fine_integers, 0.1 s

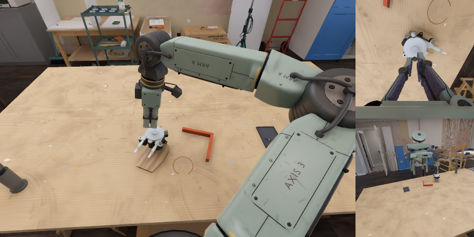R 659 71 152, 0 15 -99, -100 -1 -1, 11. Base. Camera 239 -3 555, 73 -3 -68, -4 -100 0
65942,7130,15159,-21564,21298,1523,1064,0,0,0

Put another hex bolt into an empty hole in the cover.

64847,10512,13653,-22411,20923,1143,0,1,1,-1
